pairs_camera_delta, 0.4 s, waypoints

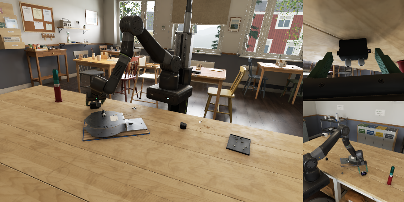R -364 14 1170, -34 48 81, -89 12 -44, 83. Base. Camera 1227, 5 -94 -34

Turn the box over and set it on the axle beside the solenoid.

position x=-3 y=+6 z=+7 rotation rx=+0.0 ry=+0.0 rz=+0.0
